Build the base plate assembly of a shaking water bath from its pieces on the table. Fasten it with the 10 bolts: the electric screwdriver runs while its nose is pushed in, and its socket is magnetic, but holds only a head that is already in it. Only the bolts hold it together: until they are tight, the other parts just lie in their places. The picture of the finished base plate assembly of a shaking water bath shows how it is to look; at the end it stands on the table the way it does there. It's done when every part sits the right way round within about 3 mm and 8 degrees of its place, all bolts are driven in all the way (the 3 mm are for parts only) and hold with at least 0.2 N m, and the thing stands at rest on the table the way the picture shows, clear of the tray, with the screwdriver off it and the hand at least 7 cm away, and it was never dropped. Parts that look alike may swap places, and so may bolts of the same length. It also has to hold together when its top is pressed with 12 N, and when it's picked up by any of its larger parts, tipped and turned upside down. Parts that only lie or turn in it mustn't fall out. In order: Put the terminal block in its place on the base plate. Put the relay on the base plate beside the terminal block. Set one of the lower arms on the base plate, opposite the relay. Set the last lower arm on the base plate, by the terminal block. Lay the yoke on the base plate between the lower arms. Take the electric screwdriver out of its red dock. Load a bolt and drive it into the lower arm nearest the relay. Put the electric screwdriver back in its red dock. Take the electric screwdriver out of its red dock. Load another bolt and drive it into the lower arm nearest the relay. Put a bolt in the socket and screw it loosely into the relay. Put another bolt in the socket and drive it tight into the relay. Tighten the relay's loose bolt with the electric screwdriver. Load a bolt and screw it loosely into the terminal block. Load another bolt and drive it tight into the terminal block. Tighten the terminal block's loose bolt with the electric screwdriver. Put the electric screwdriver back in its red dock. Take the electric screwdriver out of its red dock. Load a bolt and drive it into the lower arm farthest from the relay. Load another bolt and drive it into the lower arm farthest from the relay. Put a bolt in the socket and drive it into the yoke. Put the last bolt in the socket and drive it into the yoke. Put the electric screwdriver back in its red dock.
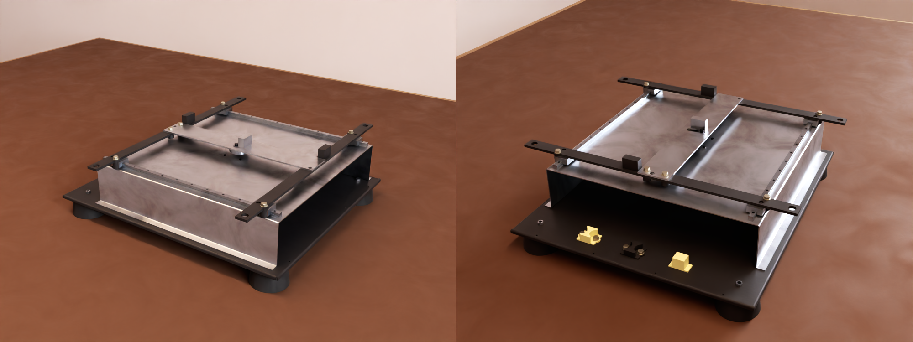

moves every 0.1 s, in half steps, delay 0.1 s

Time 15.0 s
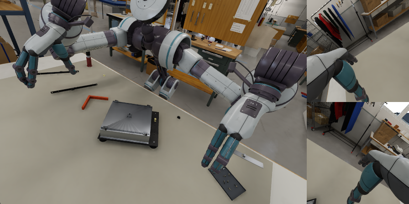C537 R420572364500600500439500421119t521487652i530630654m506630655e378583459 L559580311500600500562500579119t521513652i530370654m506370654e636596395

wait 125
R500502500 L500502500
hold
Re499494506
hold
Re499490508
hold
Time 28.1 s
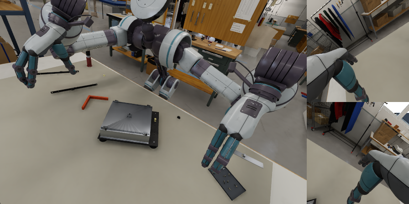C537 R420571364500600500439500421119t521487652i530630654m506630655e378582460 L559579311500600500562500579119t521513652i530370654m506370654e636596395

Re499488511
R500506500 L500504500
Re501484514 Le498492510
R500506500e501486517 Le497492513
Re501480517
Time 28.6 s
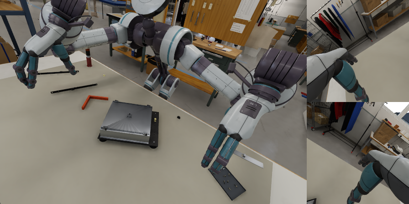C537 R420573364500600500439501421119t521487652i530630654m506630655e377580462 L559580311500600500562500579119t521513652i530370654m506370654e635595397

Re503484516
Re501484517
R500504500e502482519
Re502480519 L500504500e493490513
Re502476519 Le494488515
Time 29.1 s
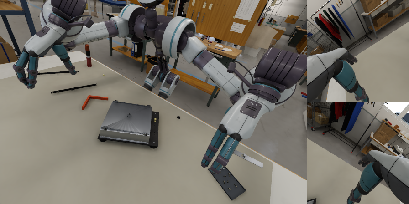C537 R420572364500600500439500421119t521487652i530630654m506630655e378574466 L559580311500600500562500579119t521513652i530370654m506370654e635592401

Re502476522 Le494486515
Re503474520 Le495484517
R500502500e505472522 Le494484518
Re506470523 Le494482518
Re507470525 Le494480518
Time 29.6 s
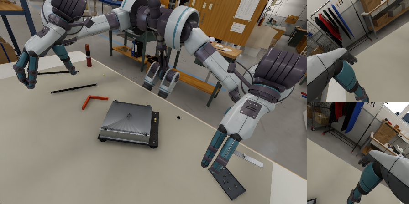C537 R420572364500600500439500421119t521487652i530630654m506630655e379567472 L559580311500600500562500579119t521513652i530370654m506370654e633588405

Re507468525 Le494480518
Re510468525 Le493480521
Re512468524 Le494478518
Re512466524 Le494478518
Re512468524 Le495480517
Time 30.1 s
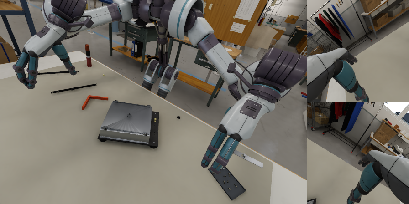C537 R420572364500600500439500421119t521487652i530630654m506630655e381558478 L559580311500600500562500579119t521513652i530370654m506370654e632583410

Re512468521 Le494482515
Re513470520 L500500500e493482513
R500496500e513470520 Le494482512
Re514472517 L500498500
Re513478516 L500498500
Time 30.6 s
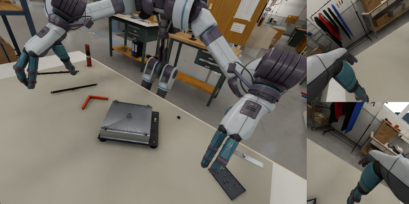C537 R420572364500600500439500421119t521487652i530630654m506630655e385549484 L559580311500600500562500579119t521513652i530370654m506370654e630578415

R500498500e511480514
R500496500e509482511 L500496500
hold
R500496500e505490506 L500496500
hold
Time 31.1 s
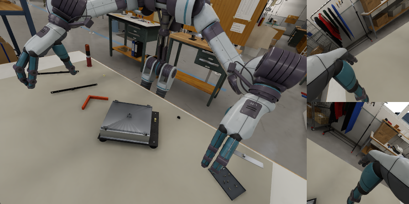C537 R420572364500600500439501421119t521487652i530630654m506630655e388544487 L559580311500600500562500579119t521513652i530370654m506370654e629575417

hold
hold
hold
hold
hold
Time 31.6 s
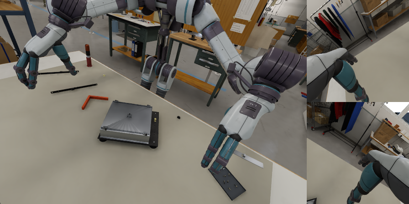C537 R420572364501600500439500421119t521487652i530630654m506630655e388544487 L559580311500600500562500579119t521513652i530370654m506370654e629575417

hold
hold
hold
hold
hold
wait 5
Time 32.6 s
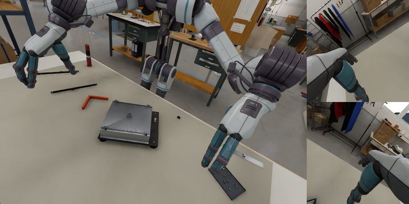C537 R420572364500600500439500421119t521487652i530630654m506630655e388544487 L559580311500600500562500579119t521513652i530370654m506370654e629575417

hold
hold
hold
hold
hold
hold
hold
hold
L500500500
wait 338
B500496500
B500491500
R497500503 B500486500
B500481500
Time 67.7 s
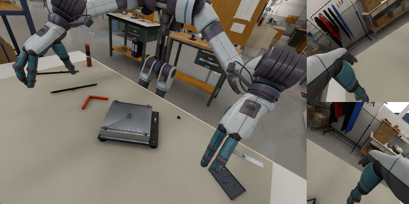C537 R420572364500600500439500421119t521487652i530630654m506630655e387543488 L558580312500600500562500579119t521513652i530370654m506370654e628575418

B500477500
B500474500
B500470500
B500467500
B500465500
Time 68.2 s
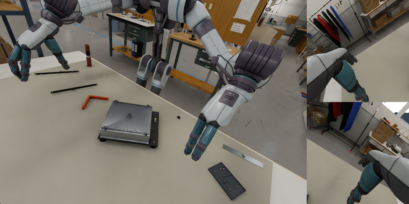C537 R409572373500600500439500421119t521487652i530630654m506630655e376543496 L547580320500600500562500579119t521513652i530370654m506370654e617575426

B500464500
B500464500
B500464500
B500465500
B500466501
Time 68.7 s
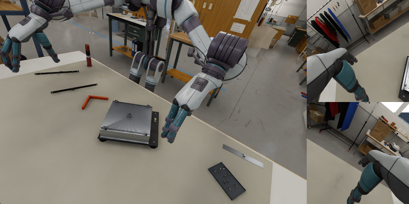C537 R393572385500600500439500421119t521487652i530630654m506630655e361543508 L531580333500600500562500579119t521513652i530370654m506370654e602575438

B500468501
B500471500
B500474499
B500478500
B500483500
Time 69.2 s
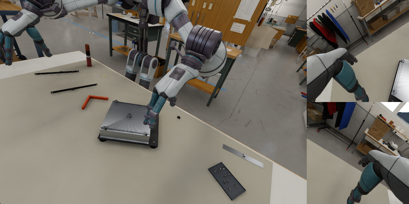C537 R379572396501600500439500421119t521487652i530630654m506630655e347543519 L518579343500600500562500579119t521513652i530370654m506370654e589575448

B500488500
B500492500
hold
hold
hold
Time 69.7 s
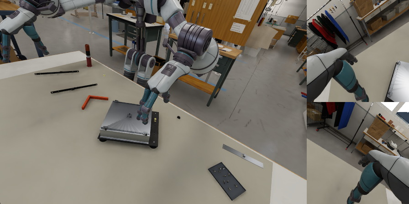C537 R375572399501600500439500421119t521487652i530630654m506630655e343543522 L513579347500600500561500579119t521513652i530370654m506370654e584575452

hold
hold
hold
hold
hold
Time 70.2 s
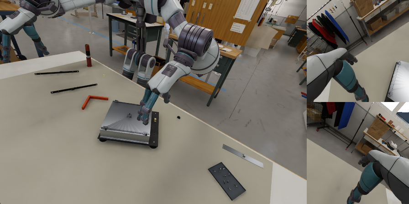C537 R375572399500600500439500421119t521487652i530630654m506630655e343543522 L514580347500600500561500579119t521513652i530370654m506370654e584575452

hold
hold
hold
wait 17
Li499500500m500506500
Li496500500m500535495
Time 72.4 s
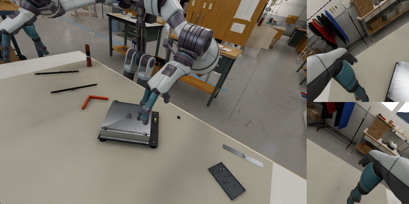C537 R375572399500600500439500421119t521487652i530630654m506630655e343543522 L514580347500600500561500579119t521513652i530370654m506370654e584575452

Li494500499m501565470
Li493500499m502563449
Lm503538447
Lm502513467
hold
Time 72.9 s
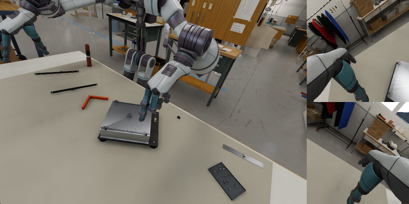C537 R375572399500600500439500421119t521487652i530630654m506630655e343543522 L514580347500600500561500579086t521514652i522371653m508444601e584575452

Lm500501496
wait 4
Ri499500500m500495500
Ri496500500m500471496
Ri494500499m501438475
Ri493500499m502436452
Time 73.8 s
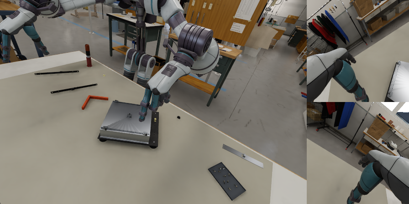C537 R375572399500600500439500421119t521486652i529629654m506621654e343543522 L514580347500600500561500579085t521514652i522370653m508445593e584575452

Rm502458448
Rm502484467
hold
Rm501498493
Rm500499495
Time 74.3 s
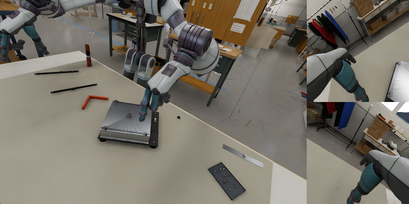C537 R375572399500600500439500421086t521486652i522630653m508555598e343543522 L514580347500600500561500579085t521514652i522370653m508445593e584575452

hold
hold
hold
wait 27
Re496488501
Re486464501
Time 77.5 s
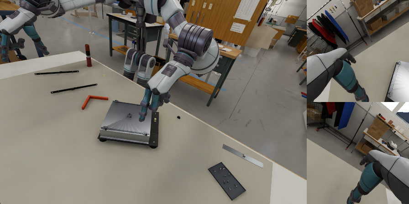C537 R375572399500600500439500421085t521486652i522630653m508554593e343543522 L514580347500600500561500579085t521514652i522370653m508445593e584575452

Re478444502
Re478436502
Re481434502
Re486434501
Re487436500
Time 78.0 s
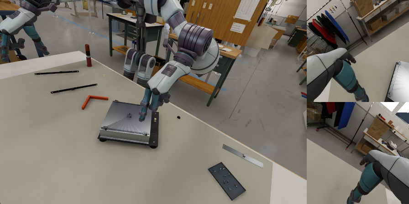C537 R375572399500600500439500421085t521486652i522630653m508554593e338529523 L514579347500600500561500579085t521514652i522370653m508445593e584575452

Re490434500
Re494434499
Re497434497
Re499454498
hold
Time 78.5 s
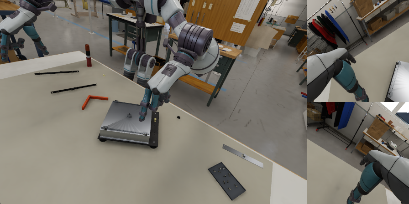C537 R375572399500600500439500421085t521486652i522630653m508554593e336511522 L514580347500600500561500579085t521514652i522370653m508445593e584575452

hold
hold
hold
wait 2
Rt500501500i500492502 Lt500499500i500508502
R495506509500494500500t500504501i500488502 L505504506500496500500t500496501i500512502
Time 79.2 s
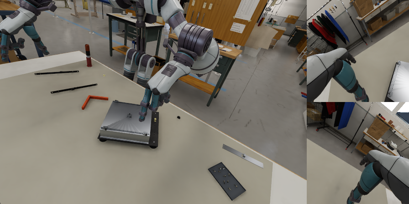C537 R375572399500600500439500421085t521486652i522629653m508554593e336509522 L514580347500600500561500579085t521514652i522371653m508445593e584575452

R488514520500486500500t500507501i500486501 L510510515500490500500t500493501i500514501
R478522533500476500500t500510501i500488500 L512516521500488500500t500490501i500512500
R473526543499470498500t500511500i500490500 L512516524500486500500t500489500i500510500
R472530545499468498500t500511500i500490500e463512566 L513516526500484500500t500489500i500510500
R474532544499466498500t500510500i500490494 L514516527499486498500t500489500i500510494
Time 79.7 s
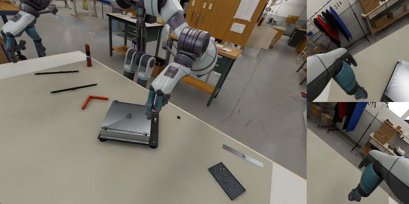C537 R370577407500600500455500411062t522499653i522609654m508554593e330512532 L517583351500600500553500585063t522501653i522391654m508445593e586578457

R475530543499466498500t500511500i501489488 L514516524499486498500t500489500i501511488
R474532544500466497500t500510498i502490484 L514520524502486499500t500490498i502510484
R471532547500466497500t500511492i501496492 L516518526502484499500t501490491i503509486
R469532548500464497500t502511484i501497492 L516516526500484500500t502489484i502509493
R468532549499464498500t502511486i500499500e479504560 L515520529500484500500t502490482i502509497
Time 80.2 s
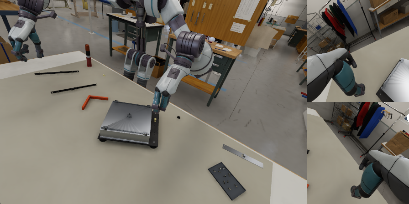C537 R363585419501600499486499401038t522516649i524594639m508554593e322516549 L521588358500600499540501592036t523484648i524408636m508445593e588584466

R466532548499464498500t501511498i502492494m500500497 L518522529500484497500t501492488i501510500
R468532549502462499500t499512503i502487494m500499496 L523526535500478497500t500492495i501511500
R469534551502462499500t500512503i503486493m500499496 L528530541500474500500t500491499i500505500
R469534551500464497500t499494497i499506501m500500502 L529534549500472500500t500492500i501505500
R469534551500464497500t501491493 L529532551500470497500t500494500i500503500
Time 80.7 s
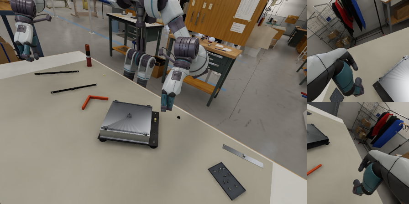C537 R355594432501600499521499402013t523534642i527580631m508553589e318518565 L527595368500600499521501598016t524470634i526421636m508445593e589591478

R469532548500462497500 L527532550500470497500t500493500
R469536548502462499500 L529536549500470500500t500496499i500501499
R469536548502462499500t501500496 L530538547502470499500t500497498i501507497m500500498
R470536549502462499500e500526526 L530536547500470497500t501492495i502512494m500501496
R470534549502464499500t500500498 L529534549500470497500t502489494i503514493
